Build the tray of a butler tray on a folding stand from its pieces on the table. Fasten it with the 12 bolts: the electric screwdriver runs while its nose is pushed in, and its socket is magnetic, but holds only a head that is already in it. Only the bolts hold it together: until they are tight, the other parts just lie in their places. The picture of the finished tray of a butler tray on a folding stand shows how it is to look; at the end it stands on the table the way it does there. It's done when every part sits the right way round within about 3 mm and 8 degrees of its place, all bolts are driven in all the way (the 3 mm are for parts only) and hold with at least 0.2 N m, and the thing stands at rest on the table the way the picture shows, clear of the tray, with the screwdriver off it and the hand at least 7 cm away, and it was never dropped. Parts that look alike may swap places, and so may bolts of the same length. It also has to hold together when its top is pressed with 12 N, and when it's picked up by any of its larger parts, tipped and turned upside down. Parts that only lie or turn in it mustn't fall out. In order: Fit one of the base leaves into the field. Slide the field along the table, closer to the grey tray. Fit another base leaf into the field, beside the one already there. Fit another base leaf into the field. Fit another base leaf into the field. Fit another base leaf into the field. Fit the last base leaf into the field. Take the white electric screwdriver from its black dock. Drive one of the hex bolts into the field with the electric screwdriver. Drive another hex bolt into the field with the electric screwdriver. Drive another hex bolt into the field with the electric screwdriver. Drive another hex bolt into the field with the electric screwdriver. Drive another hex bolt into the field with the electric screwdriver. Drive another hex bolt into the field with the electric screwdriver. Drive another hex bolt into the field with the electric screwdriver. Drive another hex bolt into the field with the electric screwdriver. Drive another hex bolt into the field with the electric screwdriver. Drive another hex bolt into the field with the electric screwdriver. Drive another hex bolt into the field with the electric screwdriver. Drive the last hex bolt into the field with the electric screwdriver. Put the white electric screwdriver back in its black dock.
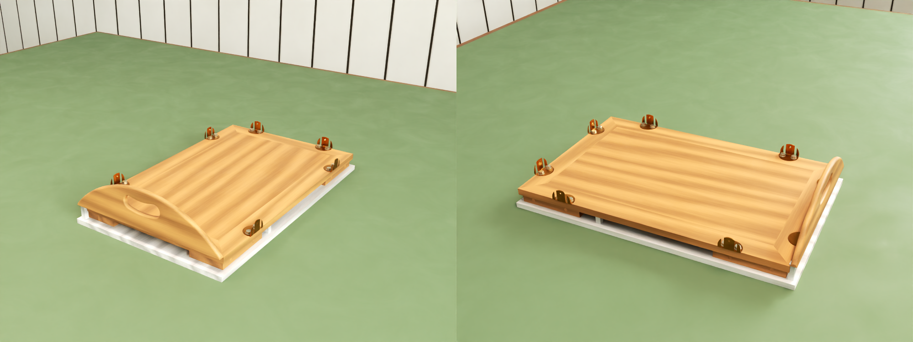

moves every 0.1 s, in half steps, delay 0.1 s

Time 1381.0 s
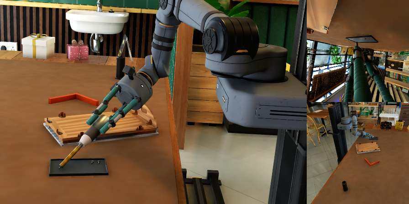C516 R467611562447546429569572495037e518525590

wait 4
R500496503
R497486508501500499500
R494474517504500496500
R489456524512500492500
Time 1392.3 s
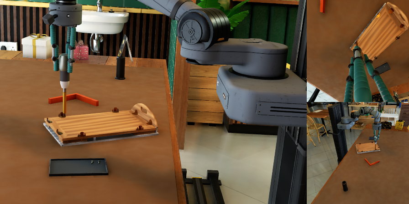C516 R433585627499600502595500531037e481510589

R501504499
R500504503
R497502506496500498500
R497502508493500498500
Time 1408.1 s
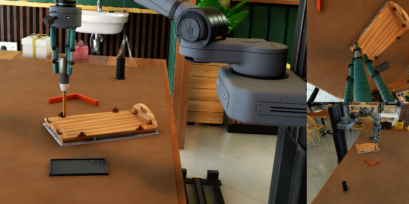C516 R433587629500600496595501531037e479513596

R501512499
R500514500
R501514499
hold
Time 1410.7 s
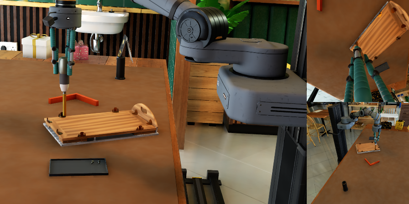C516 R433588629500600496595501531037e479513596

hold
hold
R499508501
hold
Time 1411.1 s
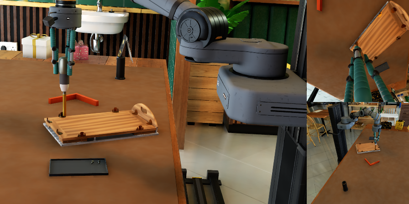C516 R433587629500600495595502531037e479513596

hold
hold
hold
hold
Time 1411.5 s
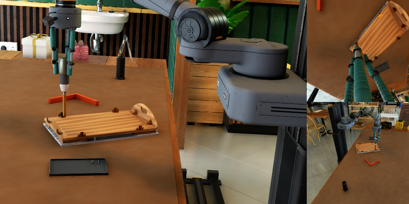C516 R433588629500600496595501531037e479513596

hold
hold
hold
hold
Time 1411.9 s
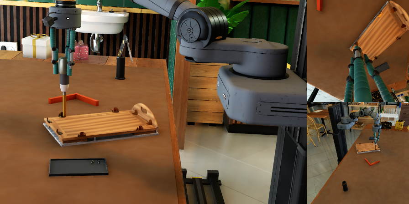C516 R433588629500600496595502531037e479513596

hold
hold
hold
hold
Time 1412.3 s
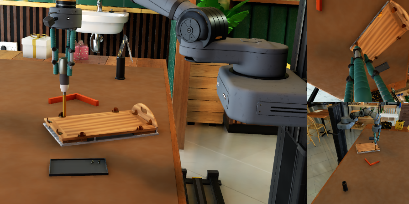C516 R433588629500600495595502531037e479513596

R497506500
R497502500
R499498501500498500500
R499498501500496500500
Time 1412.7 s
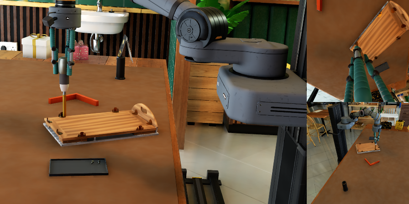C516 R432587629500600496595501531037e479513596

R500498500500494500500
R499496499501492501500
hold
R500496500500504500500
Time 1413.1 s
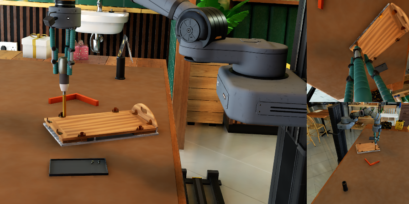C516 R432587629500600496593501536037e479512596

R499494501
R501492501499500501500
R500492500
R500494500501498501500
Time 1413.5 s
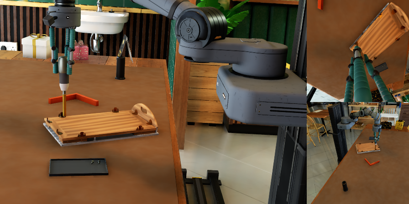C516 R432587629500600495594501535037e479512597

hold
hold
hold
hold
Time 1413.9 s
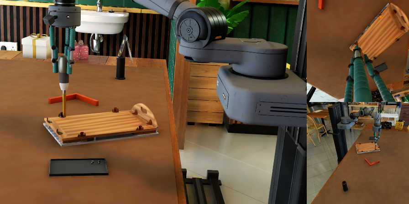C516 R432587629500600496594501535037e479512596

hold
R500496500
R500490500501500501500
R501484499503500503500
R504476496506500503500
R506472497508500503500
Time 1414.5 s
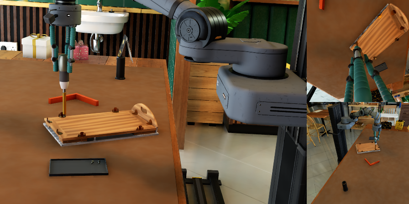C516 R433585629500600496594502535037e479511596

R507472496508500503500
R509478497
R506488500503500500500
hold
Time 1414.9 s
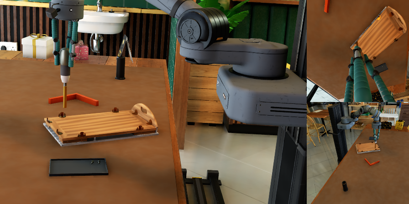C516 R434580628497600501594502535037e482506591

hold
hold
hold
hold
hold
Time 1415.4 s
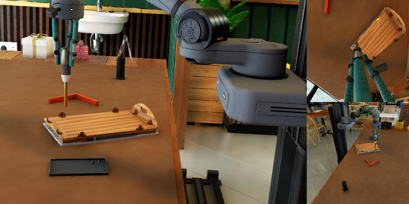C516 R434580629497600502594502535037e482506590

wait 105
R499504493
R499512484
R499512484
R499508493
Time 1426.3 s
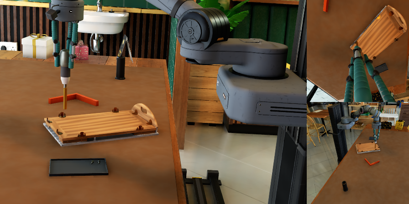C516 R434582627497600502594502535037e482506589

R500504500
R500504500
hold
hold
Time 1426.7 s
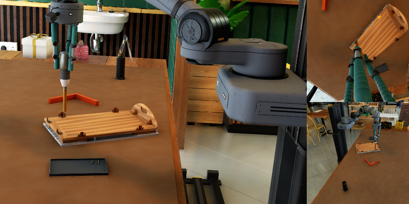C516 R434583626497600502594502535037e482507588

hold
hold
R500498500
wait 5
R501500501
R501502501
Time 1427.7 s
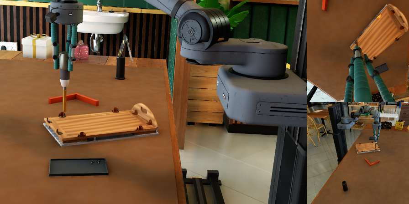C516 R434583626497600502594502535037e482507588

R501504501
R500506500
R500506500
R501504501
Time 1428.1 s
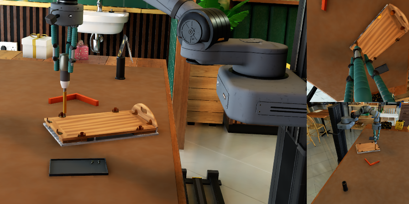C516 R434585627497600502594502535037e482507588

R501502501
R500502500
R500504500
R500506500
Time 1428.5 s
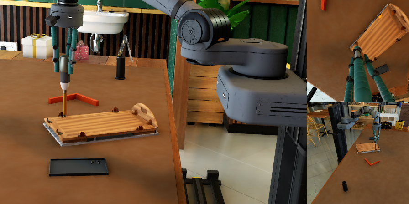C516 R434586627497600502594502535037e482508588

R501506499
hold
R501502499
hold
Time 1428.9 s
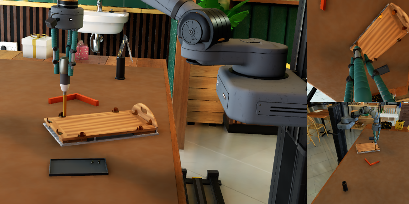C516 R434587627497600502594502535037e482508588

R501504499
hold
R501504501
hold
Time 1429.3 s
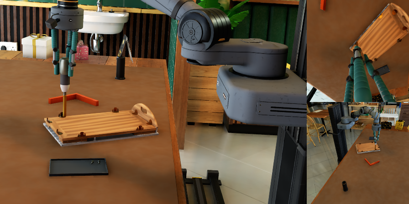C516 R434587627497600502594502535037e482509588

R499506501
R500508500
R499508499
hold
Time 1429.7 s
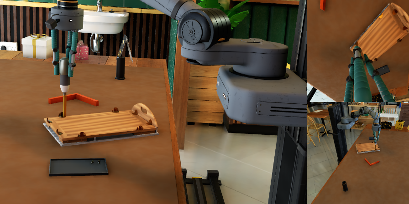C516 R434588627497600502594502535037e481509589

hold
R499508499
hold
R500508500
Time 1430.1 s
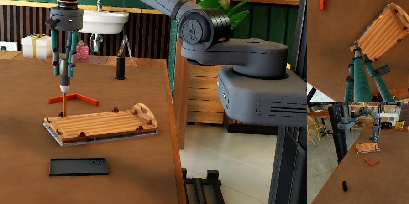C516 R434588627497600502593502536037e481509588

R500508500
R500510500
hold
R500510500
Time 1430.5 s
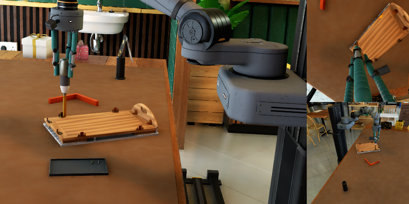C516 R434588627497600502593502535037e481509588

hold
R499510501
hold
hold
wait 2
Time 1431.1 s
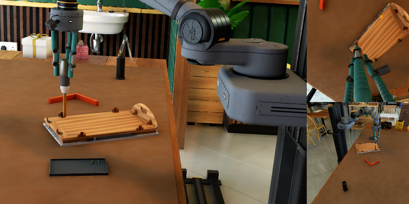C516 R434588627497600502594502535037e481509589

hold
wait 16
R500506500
R500498500
R499494499
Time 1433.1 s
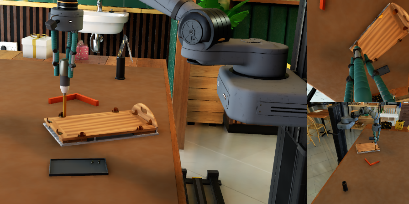C516 R434588627497600502594502535037e481509589

R499496499499496499500
R499496499499492499500
R500496500500492500500
R501494501
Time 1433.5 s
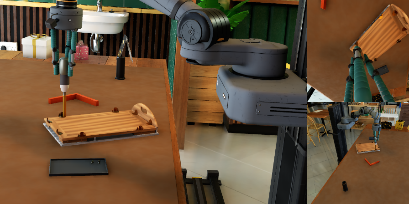C516 R433587627498600502592501538037e481509589

R501494501500502500500
R500492500500504500500
R500492500500500500500
R501494499
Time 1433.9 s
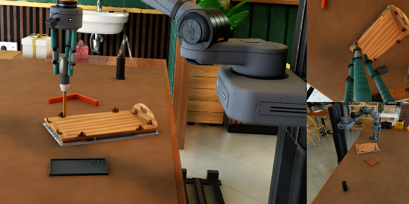C516 R433587627498600502592501538037e481508589

hold
hold
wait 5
R500492500
R501486501
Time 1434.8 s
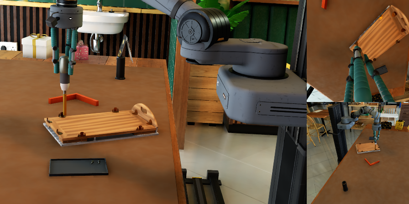C516 R433586627498600502592501539037e481508589

R501478504
R503474506
R503474506
R503478506
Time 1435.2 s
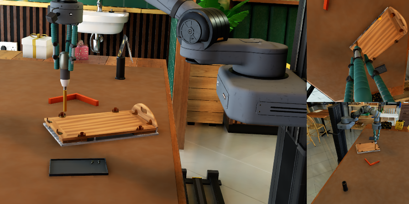C516 R434582627498600502592501539037e482506590

R501484504
hold
hold
hold
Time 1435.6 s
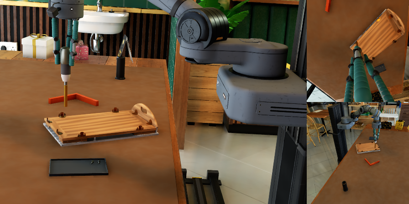C516 R434579628498600502592501539037e482505590

hold
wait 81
R505498490
R511498479500498500500e509496475
R518498461501496501500
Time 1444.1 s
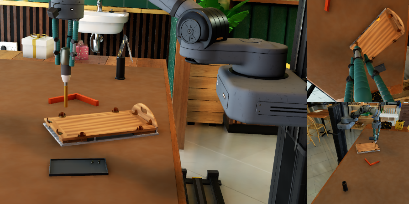C516 R434580627498600501592502539037e482505590

R524498444501496499500
R531494425501496499500
R537490413500494497500
R538488406499494499500
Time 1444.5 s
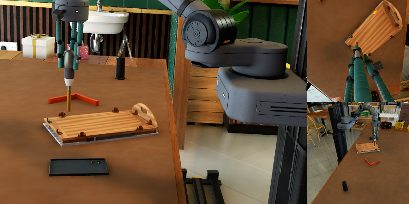C516 R440579614497600502591502542037e487500578

R538488406499494499500
R538492409
R539494414500494497500
R541496415500494497500
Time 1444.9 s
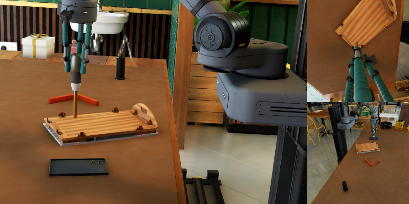C516 R448578594496600502589502546037e497492561

R539498414499494499500
R538504412499494499500
R537510411499494499500e541488442
R537512408499494499500
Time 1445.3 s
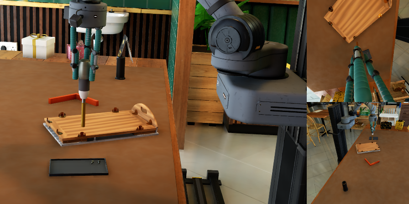C516 R457578575496600502587502550037e507486548

R540512408500494497500
R534512419
R526514434499496499500
R517512451
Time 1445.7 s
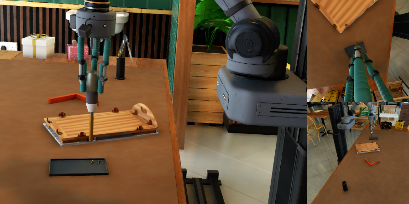C516 R464582556497600502585501553037e515483536

R514510468500498500500
R508504482500498500500
hold
hold
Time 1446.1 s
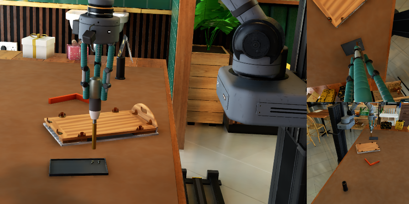C516 R466584550497600502584502555037e518482532

hold
hold
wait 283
R500504497
R500514492
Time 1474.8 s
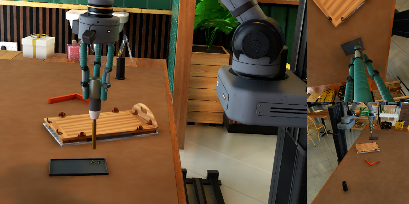C516 R466584550497600502584502555037e518482532

R500524489
R499528487
R499526490
R500520494
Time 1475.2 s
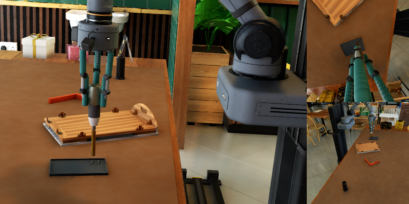C516 R466588548497600502584502555037e517484531

R500510500
R500504500
R501502499
hold
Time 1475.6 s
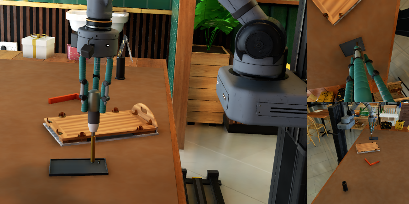C516 R466591548497600502584502555037e516485532

hold
R500502500
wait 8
R497504497
R493504493500504500500
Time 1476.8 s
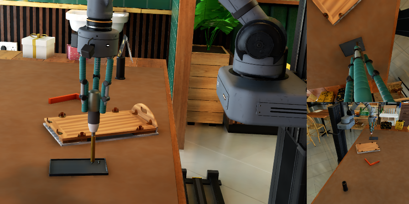C516 R466591548497600502584502555037e516485531

R488504487500508500500
R479504481499512501500
R474502478499516501500
R470502474499520501500
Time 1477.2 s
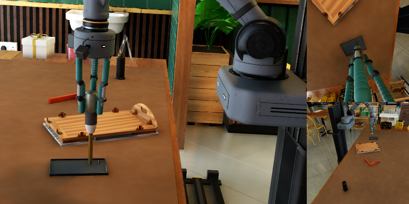C516 R464592545497600502587501550037e514486530

R467502473499520501500
R465502472499520501500
R465502472499520501500
R467504471499520501500
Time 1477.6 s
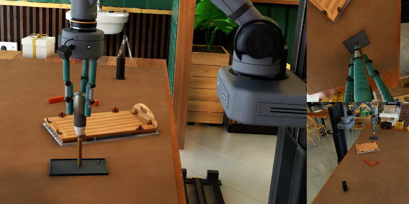C516 R457591540498600502593501537037e509489528

R464502471500520503500
R465504472500520503500
R467504474499520501500
R471504475499518501500e483522488
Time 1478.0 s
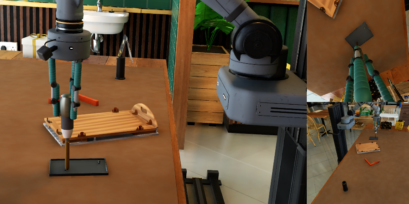C516 R450592534498600503597501523037e504492525

R474504475499514501500
R481502480500510503500
R486502485
R490502490499502501500
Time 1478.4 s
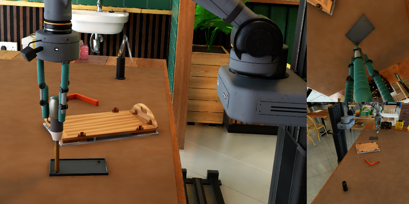C516 R445592529499600504599501512037e501495522

R495502494
hold
R497500497
R497498500
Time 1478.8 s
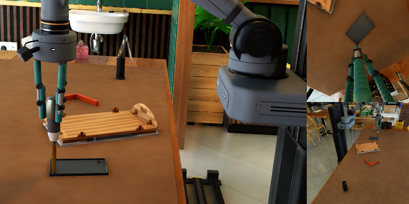C516 R444592528498600504599501511037e500496522

R499494501497500503500
R504488510494502505500
R512486519490504507500
R520490528483506511500
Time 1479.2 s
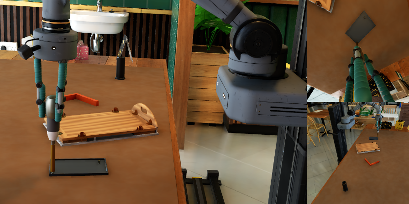C516 R444591528496600501599503511037e502495523

R526498536475508515500
R528504542471510516500
R528506545471510516500
R531510545471510516500
